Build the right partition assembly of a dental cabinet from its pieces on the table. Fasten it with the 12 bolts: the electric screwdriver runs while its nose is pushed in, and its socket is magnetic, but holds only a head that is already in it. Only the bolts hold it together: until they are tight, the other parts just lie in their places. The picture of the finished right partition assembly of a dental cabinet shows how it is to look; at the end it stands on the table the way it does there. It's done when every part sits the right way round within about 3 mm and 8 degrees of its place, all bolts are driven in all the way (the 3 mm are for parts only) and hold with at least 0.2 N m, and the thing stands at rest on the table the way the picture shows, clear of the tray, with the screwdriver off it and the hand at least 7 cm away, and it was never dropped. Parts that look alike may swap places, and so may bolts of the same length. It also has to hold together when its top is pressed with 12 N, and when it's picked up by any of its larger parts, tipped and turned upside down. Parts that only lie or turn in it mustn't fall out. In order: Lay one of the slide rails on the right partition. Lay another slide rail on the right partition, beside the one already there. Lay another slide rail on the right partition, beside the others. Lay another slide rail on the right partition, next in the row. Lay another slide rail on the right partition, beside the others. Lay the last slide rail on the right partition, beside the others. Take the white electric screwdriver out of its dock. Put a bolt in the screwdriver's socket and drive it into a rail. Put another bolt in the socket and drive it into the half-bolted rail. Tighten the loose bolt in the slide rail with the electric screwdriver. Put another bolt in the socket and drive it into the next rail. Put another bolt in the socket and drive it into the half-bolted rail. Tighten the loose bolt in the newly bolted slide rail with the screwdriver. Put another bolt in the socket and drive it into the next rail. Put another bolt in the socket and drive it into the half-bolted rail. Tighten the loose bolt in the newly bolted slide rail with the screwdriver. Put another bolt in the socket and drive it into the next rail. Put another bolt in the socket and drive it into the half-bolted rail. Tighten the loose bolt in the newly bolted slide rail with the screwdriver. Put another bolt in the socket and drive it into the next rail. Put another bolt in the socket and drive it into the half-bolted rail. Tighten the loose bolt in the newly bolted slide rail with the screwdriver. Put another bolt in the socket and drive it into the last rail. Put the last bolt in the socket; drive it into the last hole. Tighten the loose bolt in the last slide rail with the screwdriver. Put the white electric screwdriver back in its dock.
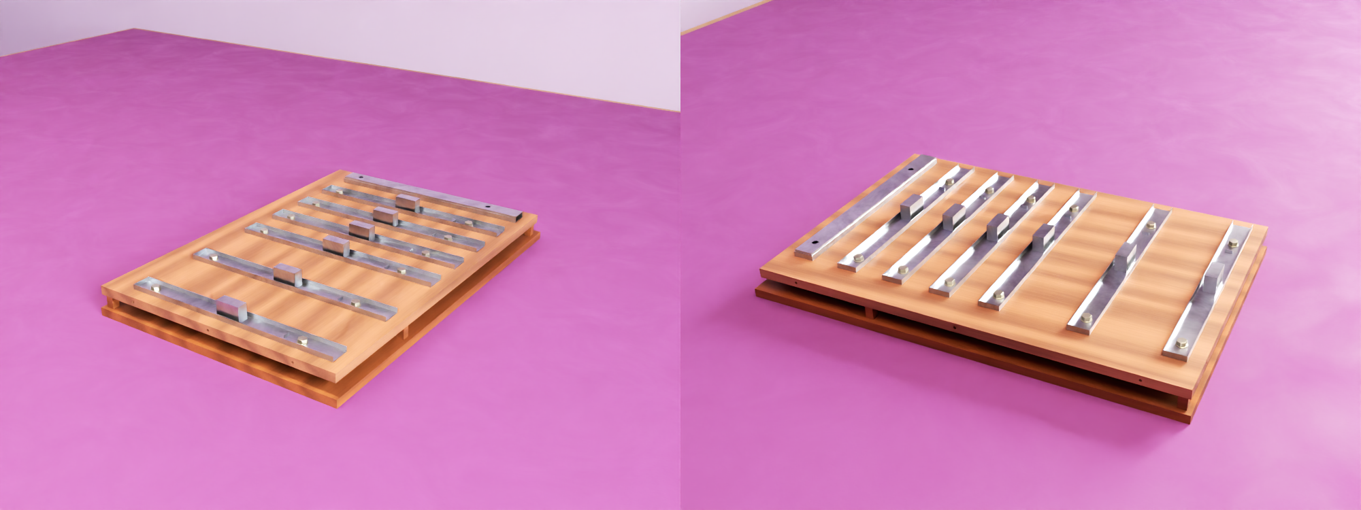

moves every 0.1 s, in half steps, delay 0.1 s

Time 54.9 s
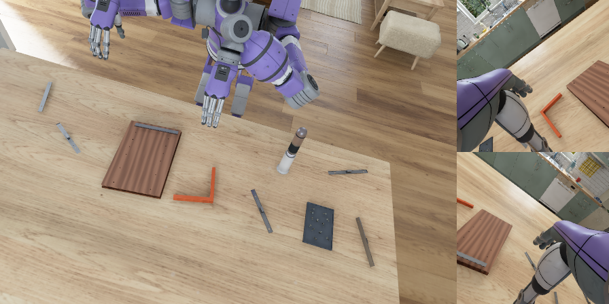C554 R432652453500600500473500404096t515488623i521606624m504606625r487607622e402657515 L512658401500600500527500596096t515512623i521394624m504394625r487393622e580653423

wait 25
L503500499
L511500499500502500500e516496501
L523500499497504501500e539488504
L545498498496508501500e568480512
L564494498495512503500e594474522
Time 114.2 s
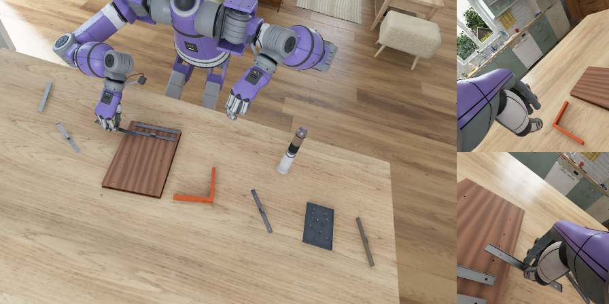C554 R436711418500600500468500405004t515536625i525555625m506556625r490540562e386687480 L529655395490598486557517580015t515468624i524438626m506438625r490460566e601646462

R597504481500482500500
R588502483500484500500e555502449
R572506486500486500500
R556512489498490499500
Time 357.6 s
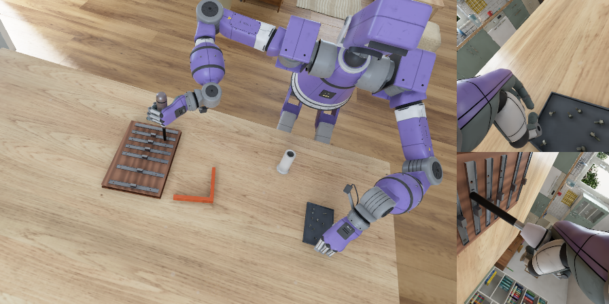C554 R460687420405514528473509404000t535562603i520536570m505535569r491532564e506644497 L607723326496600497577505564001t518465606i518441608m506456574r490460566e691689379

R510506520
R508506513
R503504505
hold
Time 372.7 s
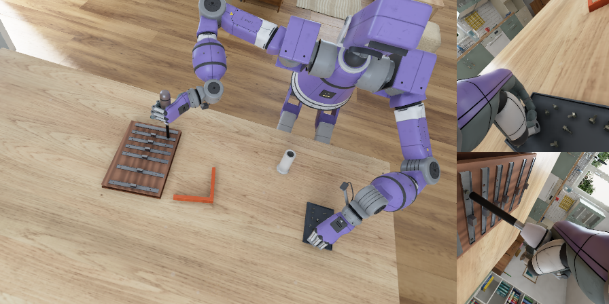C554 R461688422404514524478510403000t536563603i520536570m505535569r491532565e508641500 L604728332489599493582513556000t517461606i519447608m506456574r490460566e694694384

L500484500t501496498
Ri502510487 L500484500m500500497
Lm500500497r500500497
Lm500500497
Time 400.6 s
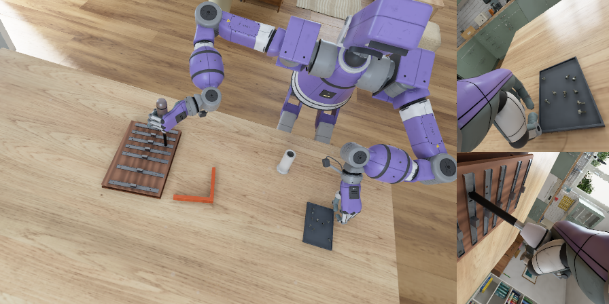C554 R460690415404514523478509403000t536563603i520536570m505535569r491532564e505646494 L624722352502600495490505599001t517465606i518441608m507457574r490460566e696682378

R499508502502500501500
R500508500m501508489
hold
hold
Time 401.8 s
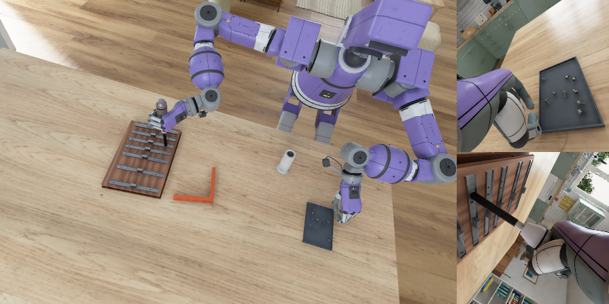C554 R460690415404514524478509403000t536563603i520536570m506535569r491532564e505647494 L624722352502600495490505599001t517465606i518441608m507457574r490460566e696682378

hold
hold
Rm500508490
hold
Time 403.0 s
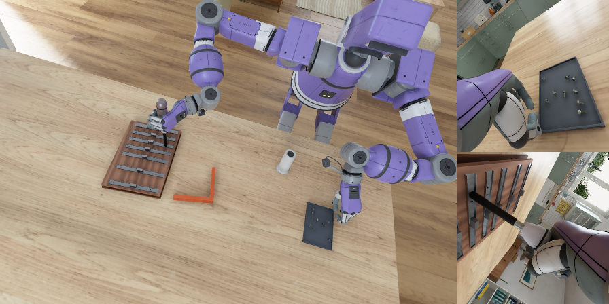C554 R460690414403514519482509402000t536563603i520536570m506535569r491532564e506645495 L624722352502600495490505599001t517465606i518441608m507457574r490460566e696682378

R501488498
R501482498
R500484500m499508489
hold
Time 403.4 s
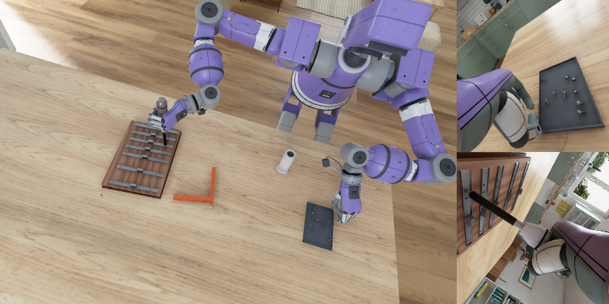C554 R460687414403513519482509402000t536563603i520536570m505535569r491532564e506645495 L624722352502600495490505599001t517465606i518441608m507457574r490460566e696682378

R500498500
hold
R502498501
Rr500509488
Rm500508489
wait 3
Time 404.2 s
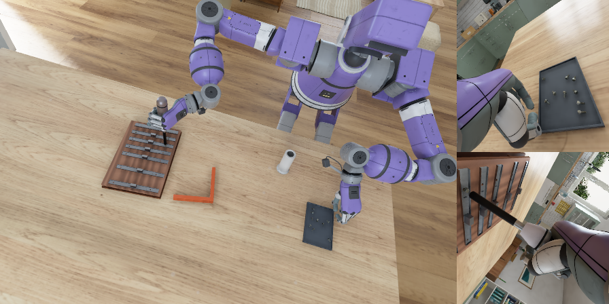C554 R460687414403513519482509402000t536563603i520536570m506535569r491532564e506644495 L624722352502600495490505599001t517465606i518441608m507457574r490460566e696682378

Rr499509488
hold
hold
Rm501508490
hold
hold
hold
Rr499510489
Rm500508490
hold
hold
hold
hold
hold
Rm499508490
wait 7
Rm500508490
hold
hold
hold
Ri501510487
hold
hold
Rm501508489
hold
hold
hold
hold
hold
hold
Rm500508490
hold
hold
hold
hold
hold
hold
Rm499508490
hold
hold
hold
hold
hold
hold
Ri502510487m500508489
hold
L498498499500496500500
L494494498500490500500
Rm501508490 L489488494500480500500
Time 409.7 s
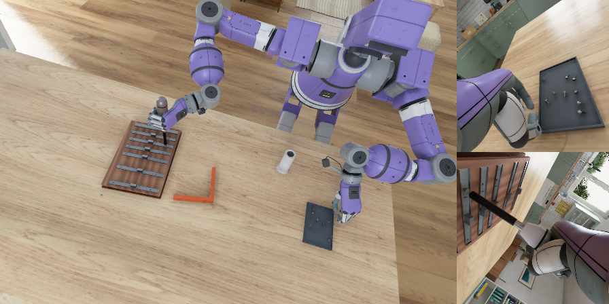C554 R460687414403513519482509402000t536563603i520536570m505535569r491532564e506644495 L624722352502600495487505599001t517465606i518441608m507457574r490460566e695682377

L484486492500470500500
L478486491501460498500e437466473
L474490489501454498500e432420458
L475492487500450500500e430410464
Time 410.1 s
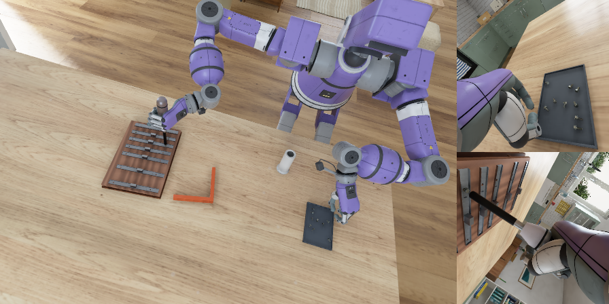C554 R460687414403513519482509402000t536563603i520536570m506535569r491532564e506644495 L620719351503600496464505593001t517465606i518441608m507457574r490460566e683675372

L475494487500448500500e428426476
L475496487500450500500e428444487
Rm500508489 L475500487500450500500e432458496
L474504489500450500500e432470501
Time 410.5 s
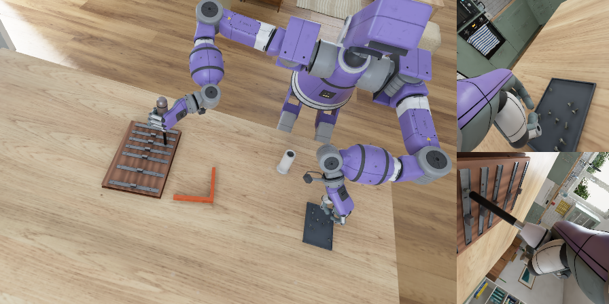C554 R460687414403513519482510402000t536563603i520536570m506535569r491532564e506644495 L615719348505600497432505573001t517465606i518441608m507457574r490460566e667662369

L476508490500452500500e437482505
L480512491500460500500e449496508
Rm499508490 L482512492499466502500
L489512496499478502500e470500507
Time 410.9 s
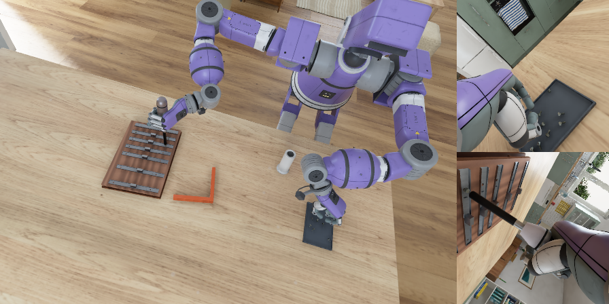C554 R460687414403513519482509402000t536563603i520536570m506535569r491532564e506644495 L609721346505600499410505544001t517465606i518441608m507457574r490460566e656661370

L494508498500488500500
L499502497
hold
hold
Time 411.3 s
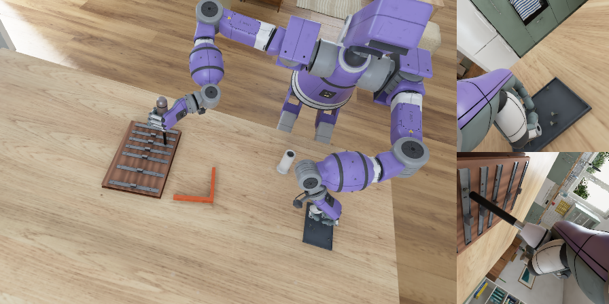C554 R460687414403513519482509402000t536563603i520536570m505535569r491532564e506644495 L609722345506600499408505539001t517465606i518441608m507457574r490460566e653660371

L500500500
hold
Rm500508490
hold
hold
hold
hold
Rm501508489
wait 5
Rm500508490
hold
hold
hold
hold
Ri501510487m499508490 L499502497e498490499
L496504494501502503500
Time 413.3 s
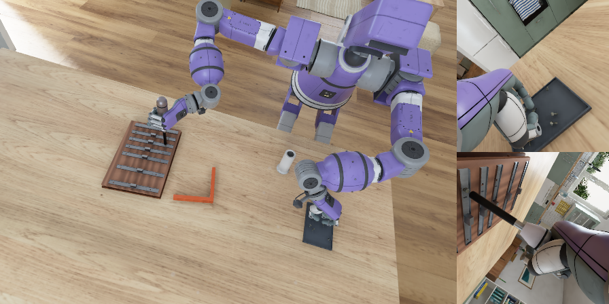C554 R460687414403513519482509402000t536563603i520536570m506535569r491532564e506644495 L608722345505600499408505539001t517465606i518441608m507457574r490460566e653660371

L494504494501504504500e498488499
L494504494501504504500
L494504494501502504500
L494506494503502503500
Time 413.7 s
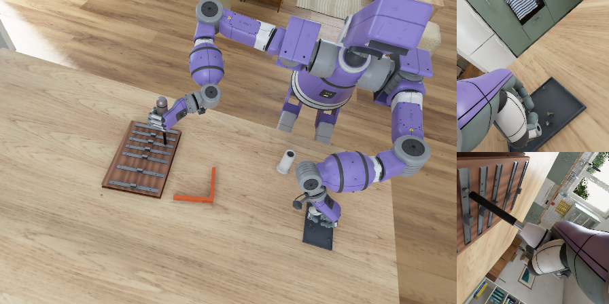C554 R460687414403513519482509402000t536563603i520536570m505535569r491532564e506644495 L607723344503600500409503541001t517465606i518441608m507457574r490460566e653658371

L494504494503504503500
L494504494501504504500
Rm500508489 L494506494501502504500e498496499
L494506494501502504500
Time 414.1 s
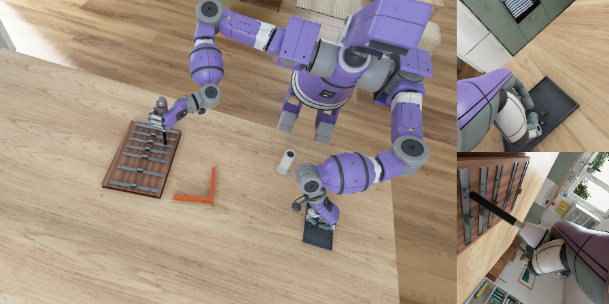C554 R460687414403513519482509402000t536563603i520536570m505535569r491532564e506644495 L606724343500600501410500543001t517465606i518441608m507457574r490460566e653658371

L494506494501504504500
L494504492503504503500
Rm501508490 L494506492503502503500
L494506494501502504500
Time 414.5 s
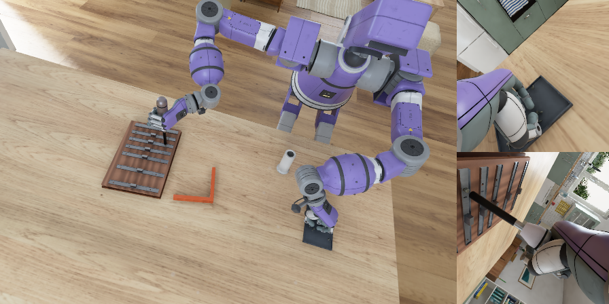C554 R460687414403513519482509402000t536563603i520536570m505535569r491532564e506644495 L604725341498600503411496545001t517465606i518441608m507457574r490460566e652659371

L494506494501504504500
L494504494
L497504497501502503500
L499504497
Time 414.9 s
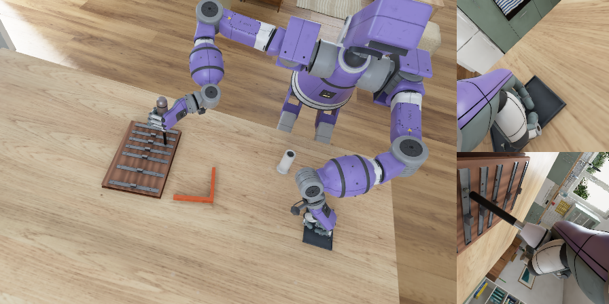C554 R460687414403513519482509402000t536563603i520536570m506535569r491532564e506644495 L602727340495600504412494547001t517465606i518441608m507457574r490460566e652659371

L503504499
L502504501
L502506501
Rm500508489
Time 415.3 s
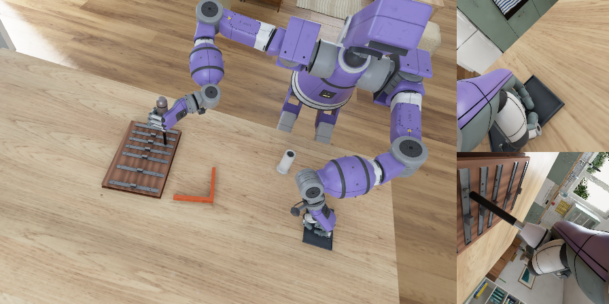C554 R460687414403513519482509402000t536563603i520536570m506535569r491532564e506644495 L603727340495600504412493547001t517465606i518441608m507457574r490460566e652660371

L500504500
L499504502
Ri502510487 L499506502
L500508500
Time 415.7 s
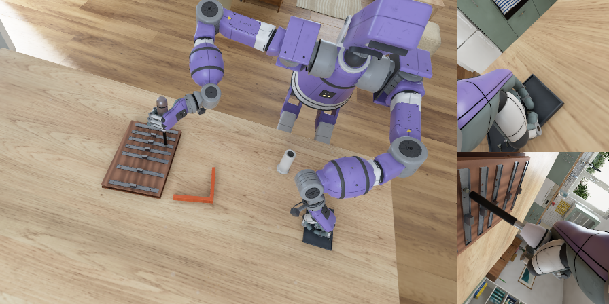C554 R460687414403513519482509402000t536563603i520536570m506535569r491532564e506644495 L603728340495600504412493547001t517465606i518442608m507457574r490460566e652660371

Rm499508490 L500500500
hold
hold
L500500500
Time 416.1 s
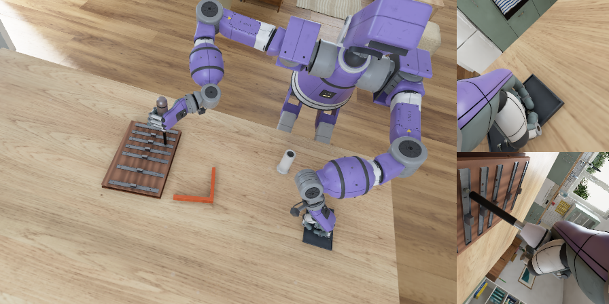C554 R460687414403513519482509402000t536563603i520536570m505535569r491532564e506644495 L603728340495600504412493547001t517465606i518442608m507457574r490460566e652660371

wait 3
Rm500508490
L500502500
Lt500495500i500505500
hold
hold
Lt500497500i500504500
Rm501508489 L500500500t500497500
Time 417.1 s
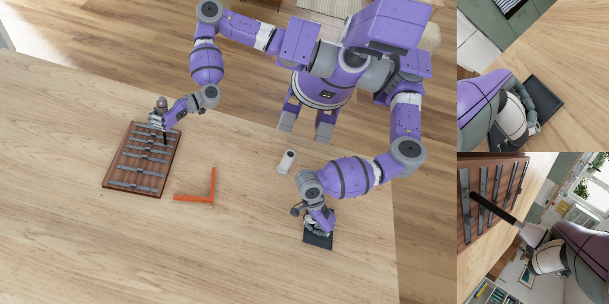C554 R460687414403513519482509402000t536563603i520536570m505535569r491532564e506644495 L603728340495600504412493547000t517460607i519446608m507457574r490460566e652660371

L500494500t500499500i500501500
L500490500t500499498i500502498r500499499
L502484501t501497497i501504497m500500497r500500497
L502486501
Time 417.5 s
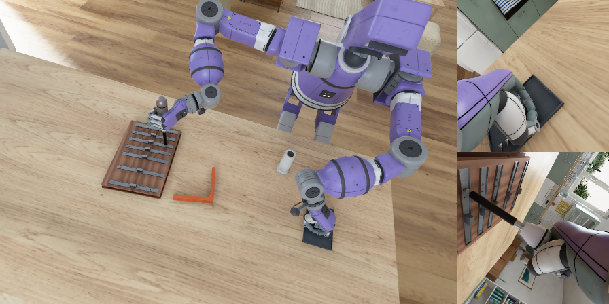C554 R460687414403513519482509402000t536563603i520536570m506535569r491532564e506644495 L603726340495600504412493547000t517460606i519447608m507457573r490460565e653659371

Lt501495497i501504498m500500497r500500497
Rm500508490 Lm500500497r500500497
Lm500500497
Rr498509488 Lt500496498m500500497r500500497
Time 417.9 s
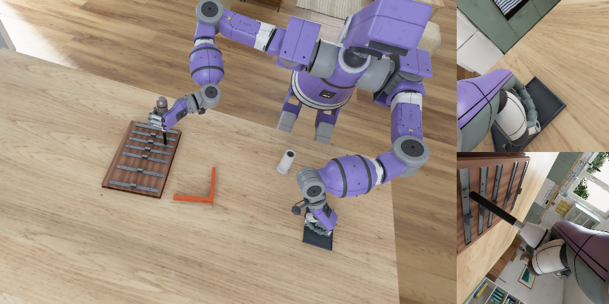C554 R460687414403513519482509402000t536563603i520536570m506535569r491532564e506644495 L603725340495600504412493547000t518460606i519447608m507457569r490460561e653659371

Lm500500497r500499497
Lm500500497
Lm500500497r500499497
Rr499509489 Lm500500497
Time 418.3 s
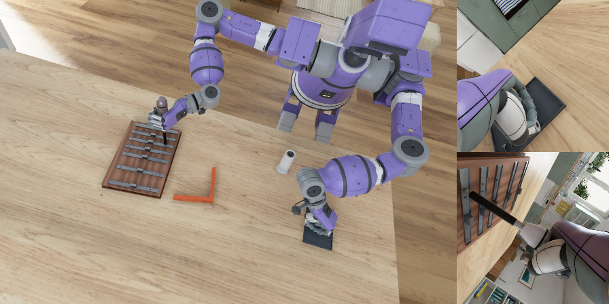C554 R460687414403513519482509402000t536563603i520536570m506535569r490532564e506644495 L603725340495600504412493547000t518460606i519447608m507456566r490459559e653659371

Rm499508490 Lm500499498r500499498
Lm500499498r500499499
Lr500498499
Rr500509489 Lm500499499
hold
Li500505497
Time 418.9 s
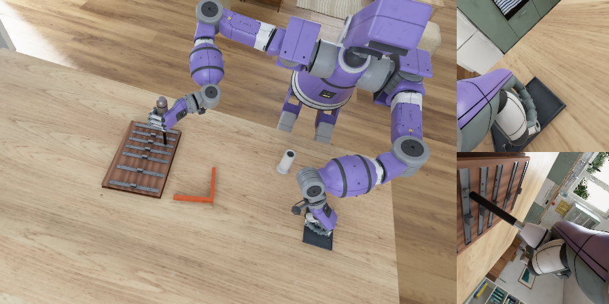C554 R460687414403513519482509402000t536563603i520536570m505535569r491532564e506644495 L603725340495600504412493547000t518460606i519447608m507455563r490457556e653659371

Rm500508490
Li501505497
hold
hold
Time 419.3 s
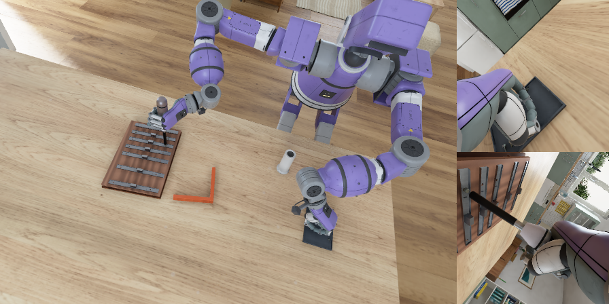C554 R460687414403513519482509402000t536563603i520536570m505535569r491532564e506644495 L603725340495600504412493547000t518460606i519447608m507455562r490457556e653659371

Ri501510487
hold
Rm501508490
Lt500497499
hold
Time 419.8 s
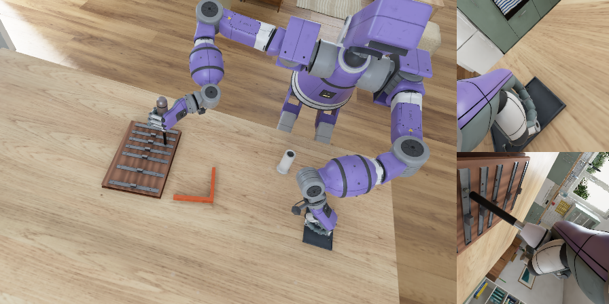C554 R460687414403513519482509402000t536563603i520536570m506535569r491532564e506644495 L603725340495600504412493547000t518460606i519447608m507455563r490457556e653659371

hold
hold
hold
Rm500508490
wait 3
R503498499
R506496496499498496500 L500496500
R515494488497494491500 L500492500500504500500
